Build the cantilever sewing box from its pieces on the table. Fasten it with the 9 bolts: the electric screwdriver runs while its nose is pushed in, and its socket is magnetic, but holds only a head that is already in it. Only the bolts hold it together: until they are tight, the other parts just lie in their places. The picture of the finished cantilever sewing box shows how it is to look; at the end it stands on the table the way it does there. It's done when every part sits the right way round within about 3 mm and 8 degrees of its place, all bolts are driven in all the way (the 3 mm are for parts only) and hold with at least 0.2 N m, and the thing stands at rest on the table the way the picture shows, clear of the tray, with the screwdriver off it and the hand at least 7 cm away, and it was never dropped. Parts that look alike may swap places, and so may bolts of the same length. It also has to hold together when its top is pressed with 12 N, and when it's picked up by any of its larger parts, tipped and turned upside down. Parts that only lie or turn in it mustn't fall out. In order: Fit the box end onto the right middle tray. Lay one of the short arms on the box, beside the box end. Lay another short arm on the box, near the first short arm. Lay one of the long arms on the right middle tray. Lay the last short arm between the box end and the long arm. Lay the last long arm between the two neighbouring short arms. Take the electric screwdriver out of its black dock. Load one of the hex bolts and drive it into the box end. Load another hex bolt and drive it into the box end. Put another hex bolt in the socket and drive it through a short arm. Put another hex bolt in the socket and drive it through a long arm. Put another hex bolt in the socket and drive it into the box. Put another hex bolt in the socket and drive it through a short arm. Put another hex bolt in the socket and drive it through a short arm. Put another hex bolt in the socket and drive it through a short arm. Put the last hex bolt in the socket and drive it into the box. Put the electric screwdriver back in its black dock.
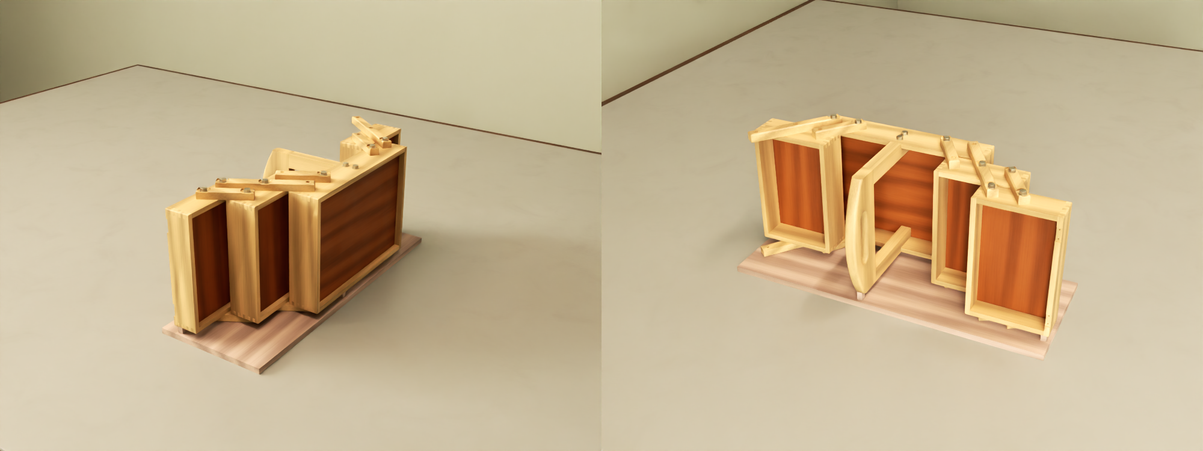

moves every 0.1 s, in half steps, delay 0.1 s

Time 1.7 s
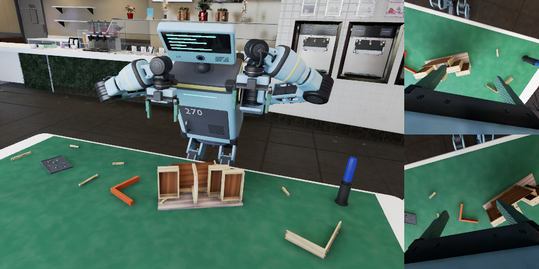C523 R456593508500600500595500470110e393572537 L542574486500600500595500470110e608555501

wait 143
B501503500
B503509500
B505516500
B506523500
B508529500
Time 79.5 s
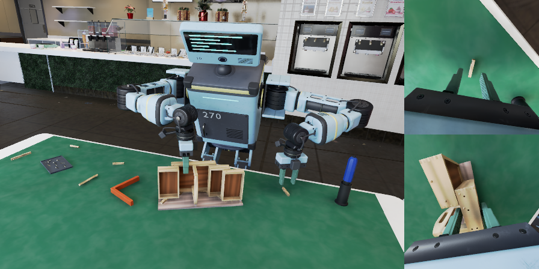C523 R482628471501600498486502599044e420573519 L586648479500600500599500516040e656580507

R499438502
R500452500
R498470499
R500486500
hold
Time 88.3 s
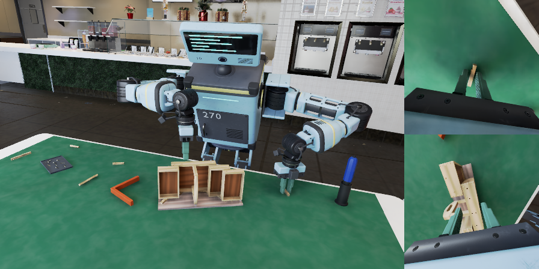C523 R482617471501600498486502599044e420567519 L586659478500600500598500518016e655583505

L500500500500500500494
L500500500500500500496
L500500500500500500497
L501500498500500500497
hold
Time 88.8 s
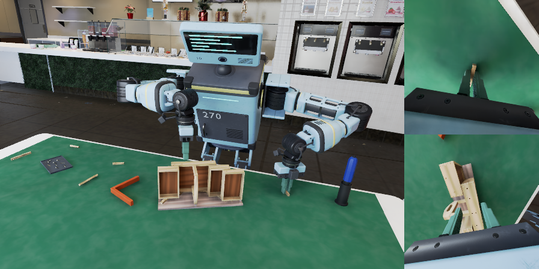C523 R482617471501600498486502599044e420567519 L586659478500600500598500518008e655583505

L500500500
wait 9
L500498500
L500484500
L500464500
L498438499
R500500500501500498505e500492500 L491418499499500504500
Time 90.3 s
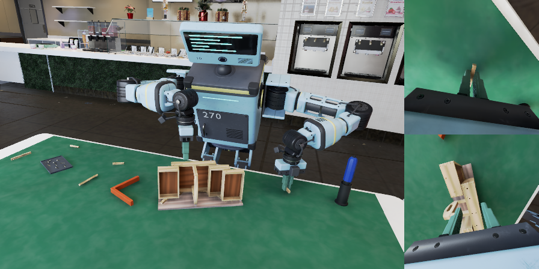C523 R482617471501600498486502599044e420567519 L585649478500600500598500518008e656581506

R515496496502500494500 L470418491501502516500e503480502
R535492492502502487500 L447428482503504527500
R564484486506506475500 L426436473503506534500
R584484481508508464506 L417448472503506538500
R596476477509508460500 L414446469502506543500
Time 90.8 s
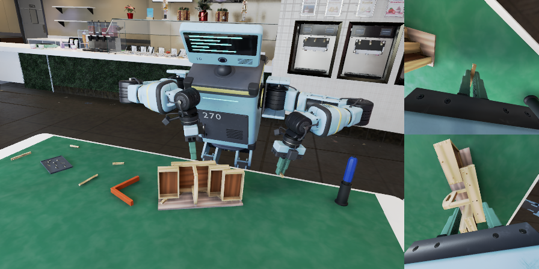C523 R495614469519598502490500600055e425569516 L571632473476597502596524515008e654577504

R601474478510508458504 L413446471501506544500
R601474478510508458500 L413446471501506544500
R601474478510508458505e543528481 L414444469500504542500e479494474
R598474478510508458500 L417444469500504542500
R593474479510508461500 L418444470500504542500
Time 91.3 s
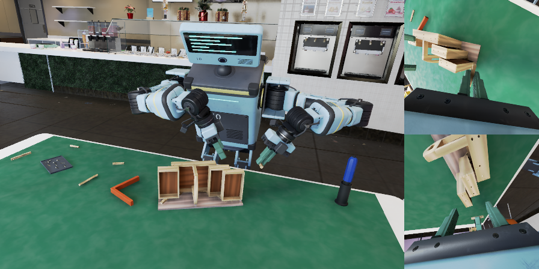C523 R522607463555583508496493600064e437577510 L547617465440580505580559511008e649577497

R570480483509506470500 L438458477499502533500
R544488489505504479500 L460472484500502522500
R522494496 L480484493499502512500
hold
hold
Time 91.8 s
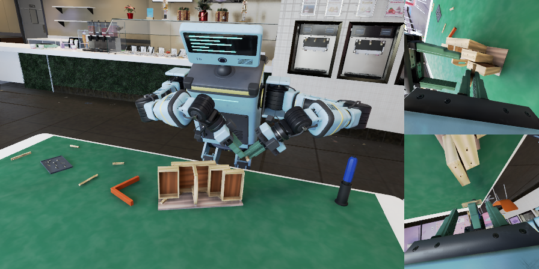C523 R533604460568573510498489599064e443582508 L537610461427568506569572509008e646578493

hold
hold
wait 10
R504504501
R510510502
R518516503e506502499
